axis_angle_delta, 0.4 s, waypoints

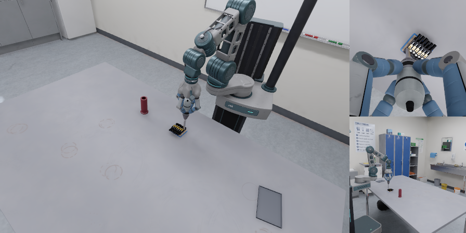R 369 -209 171, 0 1 -100, -36 -93 -1, 26, tips 0 -23 155, 23 0 154, 0 22 154, -23 0 154. Base. Camera 1090 -16 785, -70 -24 -67, -39 92 7

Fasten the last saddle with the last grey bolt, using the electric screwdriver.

position: 0.0 0.0 -0.2; rotation: -0.16 0.99 -0.03 0.1; gripper: 1.1; thumb: 0.1 1.9 -1.0; index: -3.6 -0.4 -2.5; middle: 0.3 -2.9 -1.8; ring: 3.3 -0.4 -2.1
base: 0.0 0.0 0.0
